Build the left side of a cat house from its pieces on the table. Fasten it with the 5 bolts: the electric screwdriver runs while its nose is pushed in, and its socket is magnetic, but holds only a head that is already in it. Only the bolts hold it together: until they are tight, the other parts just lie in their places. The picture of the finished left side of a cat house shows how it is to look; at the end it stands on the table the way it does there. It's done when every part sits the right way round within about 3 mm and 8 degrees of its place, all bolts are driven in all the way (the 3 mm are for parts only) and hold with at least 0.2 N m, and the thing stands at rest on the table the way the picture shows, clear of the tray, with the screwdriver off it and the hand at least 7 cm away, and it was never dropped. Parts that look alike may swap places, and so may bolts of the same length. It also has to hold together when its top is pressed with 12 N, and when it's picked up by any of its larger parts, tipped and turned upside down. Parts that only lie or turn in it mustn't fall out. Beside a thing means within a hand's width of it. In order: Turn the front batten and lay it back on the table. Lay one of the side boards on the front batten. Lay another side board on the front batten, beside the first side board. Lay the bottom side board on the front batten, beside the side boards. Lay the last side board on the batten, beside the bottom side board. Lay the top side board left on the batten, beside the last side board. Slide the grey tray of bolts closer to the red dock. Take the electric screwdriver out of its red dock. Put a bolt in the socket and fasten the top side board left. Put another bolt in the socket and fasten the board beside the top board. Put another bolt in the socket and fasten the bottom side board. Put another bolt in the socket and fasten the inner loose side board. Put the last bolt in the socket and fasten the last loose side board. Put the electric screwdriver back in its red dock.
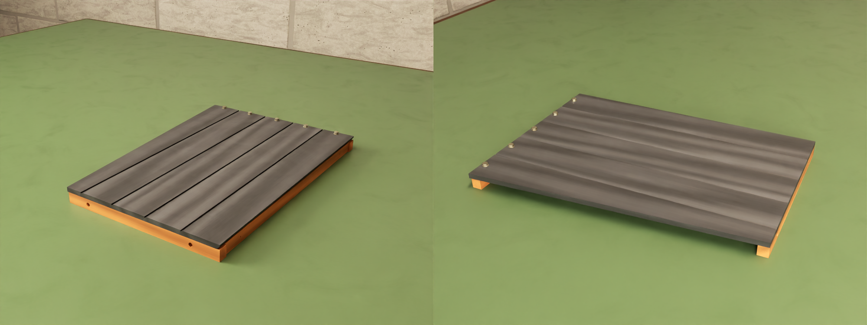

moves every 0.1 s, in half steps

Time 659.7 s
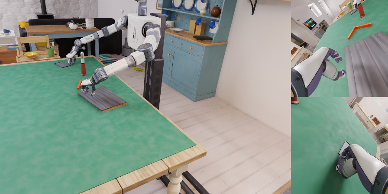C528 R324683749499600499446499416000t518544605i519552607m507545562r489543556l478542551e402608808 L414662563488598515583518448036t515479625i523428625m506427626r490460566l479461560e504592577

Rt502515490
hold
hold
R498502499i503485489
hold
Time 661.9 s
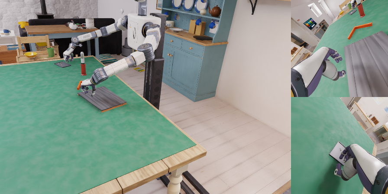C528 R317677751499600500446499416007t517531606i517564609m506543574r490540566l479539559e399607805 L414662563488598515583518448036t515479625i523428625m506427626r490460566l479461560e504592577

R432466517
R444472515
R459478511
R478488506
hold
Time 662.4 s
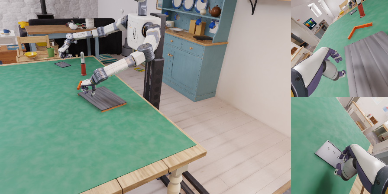C528 R305671754499600500446499416007t517531606i518564608m506543574r490540566l479539559e393608796 L414662563488598515583518448036t515479625i523428625m506427626r490460566l479461560e504592577

R499500502
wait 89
L501500503t500507500i501493501m500493500
L503496512497502503500t500519500i501481501m500481500
L506492527496502505500t500526500i500471500m500471499
L510484548492504509500t500523499i500477499m500474499
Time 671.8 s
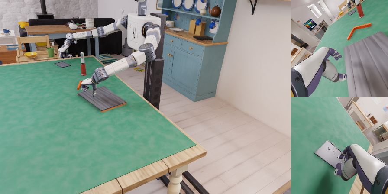C528 R305671754499600500446499416007t517531606i518564608m506543574r490540566l479539559e393608796 L414662566487598513583518447071t515495625i524409626m506409626r490460566l479461560e507592576

L515478567486506512500t500517498
L517472588482508516500i500494499m500494500
L520468602481510520500
L521468609482510521500e558470496
L519468608481510520500
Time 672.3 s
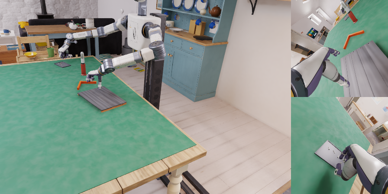C528 R305671754499600500446499416007t517531606i518564608m506543574r490540566l479539559e393608796 L418655587473596500576521439096t515512623i524394624m506394625r490460566l479461560e523586574

L519468608481510520500
L516470605481510520500
L512476590484508517500e501464498
L505482576487508514500
L501486568488508512500e496506500
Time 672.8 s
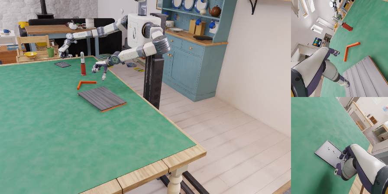C528 R305671754499600500446499416007t517531606i518564608m506543574r490540566l479539559e393608796 L421648609459591488569522431096t515512623i524394624m506394625r490460566l479461560e527577574

L498490571486508513500e503548503
L492488579481510518500
L487486586480510522500e487576510
L483486597476510525500
L479488604474512526500
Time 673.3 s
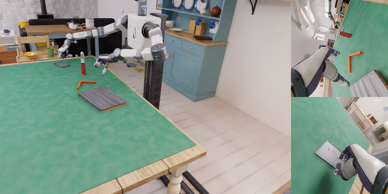C528 R305671754499600500446499416007t517531606i518564608m506543574r490540566l479539559e393608796 L419645628446581479560520422096t515512623i524394624m506394625r490460566l479461560e524593576

L476486607473512528500
L476488607473512528500
L476488607473512528500
L472490606473514528500
L464496600473514528500
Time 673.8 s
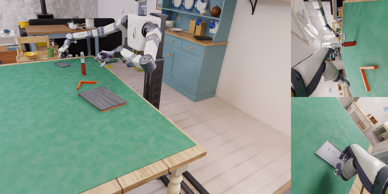C528 R305671754499600500446500416007t517531606i518564608m506543574r490540566l479539559e393608796 L412641655426560469547513413096t515512623i524394624m506394625r490460566l479461560e506614584

L455502596473514528500e414562559
L444508591473512528500
L437514586473514528500
L432516584473514528500e426536566
L429516579473514528500
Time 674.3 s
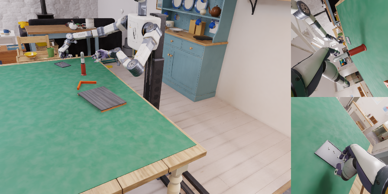C528 R305671754499600500446500416007t517531606i518564608m506543574r490540566l479539559e393608796 L396642680410531468534500406096t515512623i524394624m506394625r490460566l479461560e486628600

L435514570475512524500
L448514556481510520500
L463510541486508513500
L478508526492506508500
hold
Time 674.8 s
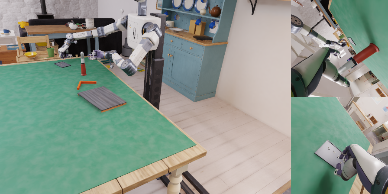C528 R305671754499600500446500416007t517531606i518564608m506543574r490540566l479539559e393608796 L384644693405511471528490405096t515512623i524394624m506394625r490460566l479461560e475632612

L497502503
L500500500500500500500
hold
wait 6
Li499500500r500501507l500501502
Li498500500m499500500r499498529l501503518
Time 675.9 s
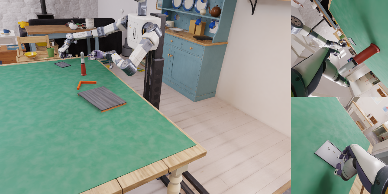C528 R305671754499600500446499416007t517531606i518564608m506543574r490540566l479539559e393608796 L384645693405511471527490404096t515512623i524394624m506394625r490460568l479462560e475632613

Li498500500m498500500r498469552l498484542
Li498500500r498442546l493449544
Lr499442525l492437524
Lr499462504l494451500
Lr500483498l499480494
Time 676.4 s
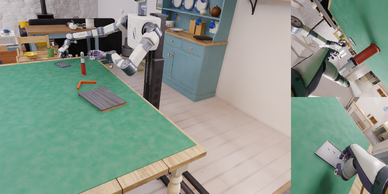C528 R305671754499600500446499416007t517531606i518564608m506543574r490540566l479539559e393608796 L384645693405511471527490404096t515512623i521394624m504394625r488399623l472401605e475632612

Lr500492498
Lr500496499l501499500
Ll500499500
Ll500498499
Ll500498499
Ll500498499
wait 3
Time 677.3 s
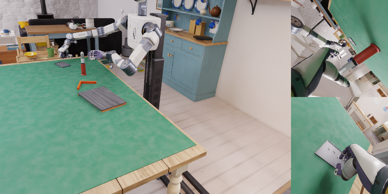C528 R305671754499600500446499416007t517531606i518564608m506543574r490540566l479539559e393608796 L384645693405511471527490404096t515512623i521394624m504394625r488393621l472396602e475632613

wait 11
L496500498
L488502497
L475502493
L457504488e480484502
L444506485
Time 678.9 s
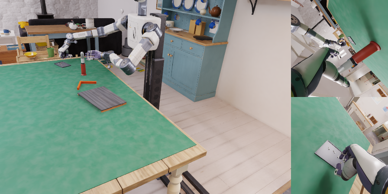C528 R305671754499600500446499416007t517531606i518564608m506543574r490540566l479539559e393608796 L379645692405511471527490404096t515512623i521394624m504394625r488393621l472396602e473631613

L434508481
L434508483
L436504481
L444504483
L456504486
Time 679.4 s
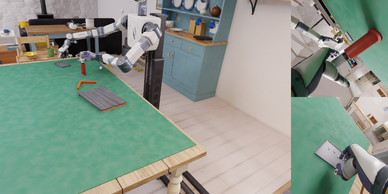C528 R305671754499600500446500416007t517531606i518564608m506543574r490540566l479539559e393608796 L362647687405511471528490404096t515512623i521394624m504394625r488393621l472396602e467627616

L466504488
L472502488
L477502488
L482502490
L489502495
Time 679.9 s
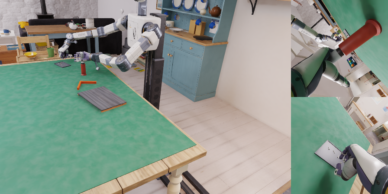C528 R305671754499600500446499416007t517531606i518564608m506543574r490540566l479539559e393608796 L356648685405511472527490404096t515512623i521394624m504394625r488393621l472396602e465626617

L494500498
hold
hold
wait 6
Lt501497501i500506502m500501500
Lt507481504i500534500m500521499r500510502l500502501
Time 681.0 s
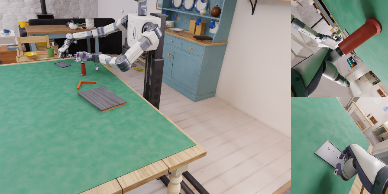C528 R305671754499600500446499416007t517531606i518564608m506543574r490540566l479539559e393608796 L356647684405511471527490404096t516511623i521398625m504395625r488393621l472396602e464626617

Lt514452500i500563478m501555481r501544495l502523507
Lt514434484i500557447m501562454r502566469l505555497
Lt510444477i501527441m500541443r502557444l506565467
Lt506470482i500502465m500513459r502525445l505540446
Lt503489490i500496486r501504471l500512458
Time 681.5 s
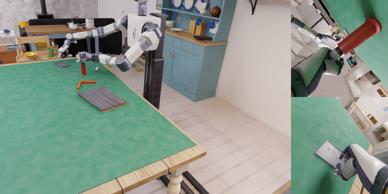C528 R305671754499600500446499416007t517531606i518564608m506543574r490540566l479539559e393608796 L355648684405511471527489404000t533442608i521461572m505461572r490465569l478466567e465626617

Lt502493493i500496492m500499492l500497480
Li500495492m500498492r500499493l499496487
Lt500496496i500495491m500498491r500498492l500495486
Lt499497498i500495490m500497492r500498491l500494486
Lt500498499i500494490m501496491r500497490l500493486
